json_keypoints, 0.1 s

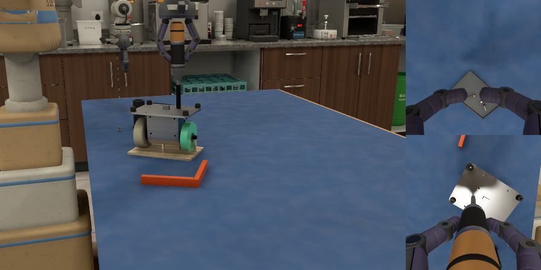R 419 -342 1023, 0 1 -100, -99 13 0, 30, tips 0 -23 146, 0 23 146. L 346 226 910, 0 0 -100, 1 100 0, 14, tips 0 15 130, 0 -15 131. Base. Camera 149 -1477 1139, 27 92 -27, 96 -29 0
{"right": {"points": [419.2, -342.2, 1143.1, 443.5, -344.7, 1023.0, 394.3, -338.3, 1023.2], "thumb": [0.0, -23.4, 146.0], "index": [0.0, 22.8, 146.4]}, "left": {"points": [345.1, 226.5, 1030.2, 345.7, 243.3, 910.1, 345.5, 209.5, 910.2], "thumb": [0.0, 15.5, 129.7], "index": [0.0, -15.0, 130.7]}, "base": [0.0, 0.0, 0.000]}

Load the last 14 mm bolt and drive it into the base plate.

{"right": {"points": [419.0, -341.5, 1152.6, 435.9, -343.0, 1032.6, 401.6, -338.6, 1032.6], "thumb": [0.0, 1.5, 135.4], "index": [0.0, -12.2, 129.4]}, "left": {"points": [344.4, 226.7, 1030.3, 345.1, 243.5, 910.3, 344.9, 209.8, 910.4], "index": [0.0, -14.7, 130.2]}, "base": [0.0, 0.2, 0.000]}
